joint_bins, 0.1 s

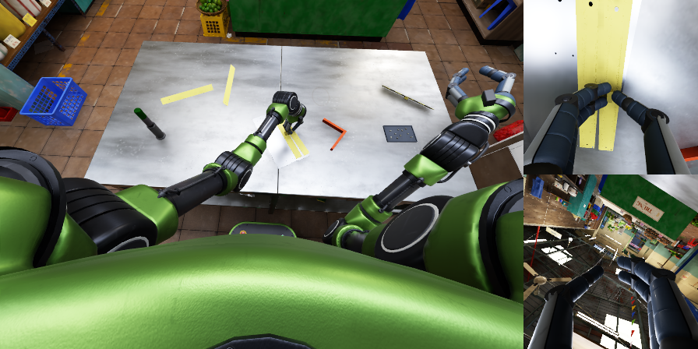R joints 40 2 136 -10 -28 -111, 529 -518 1212, 98 -18 -2, 14 81 -56, 19, tips 0 -19 146, 12 17 147, -12 17 147. L joints -28 34 59 23 -60 142, 636 -117 788, 0 0 -100, 50 -87 0, 2, tips 0 10 145, 12 -8 147, -12 -11 147. Torso joints 579. Base. Camera 90 1 1559, 36 2 -93, 6 -100 0

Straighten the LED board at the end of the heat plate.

128 128 128 128 128 128 39 128 128 128 128 128 128 128 128 128 128 128 127 128 128 127 0 128 128 128 128 128 128 128 128 128 128 128 128 128
